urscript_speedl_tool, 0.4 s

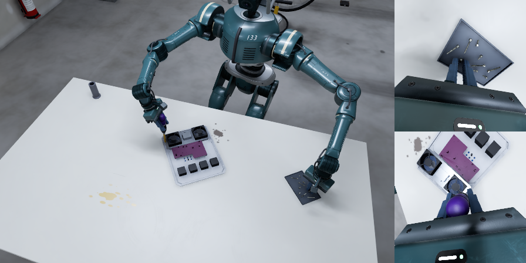R -153 985 818, 39 91 -12, -30 0 -95, 32. L 508 1117 558, 1 100 0, -67 0 74, 13. Base. Camera 1136, 0 78 62, 100 0 0

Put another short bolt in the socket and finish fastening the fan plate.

speedl(in_tool([0.000, 0.000, 0.000, 0.00, 0.00, 0.00]), a=5) # right
rq_move(255) # right
speedl(in_tool([-0.006, 0.000, -0.003, 0.00, 0.00, 0.00]), a=5) # left
rq_move(226) # left
set_base([0.000, 0.000, 0.000])
